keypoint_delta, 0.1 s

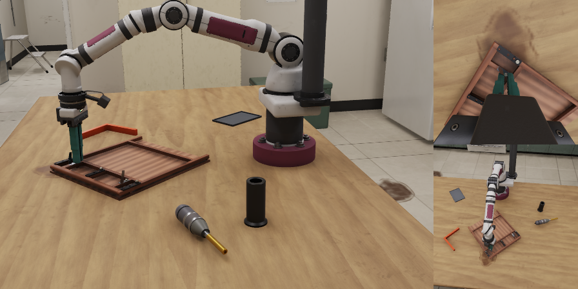R -371 459 1250, -3 100 0, 18 1 98, 6. Camera 1254, -1 33 95, 100 2 0

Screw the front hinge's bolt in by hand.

R500502500500500504498500495
